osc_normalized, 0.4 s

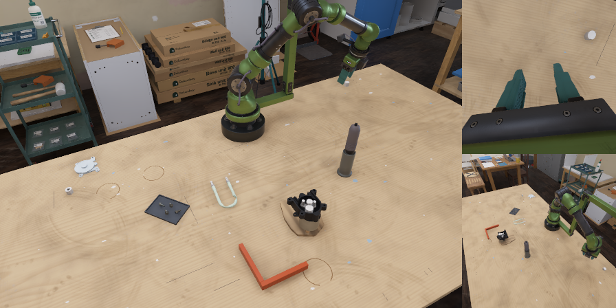R 27 450 122, -32 2 -95, -36 92 14, 46. Camera 960 -464 783, -70 30 -65, 42 90 -4

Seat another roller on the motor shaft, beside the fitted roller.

[-0.253, 0.469, -0.201, -0.086, 0.112, -0.301, 0.01]
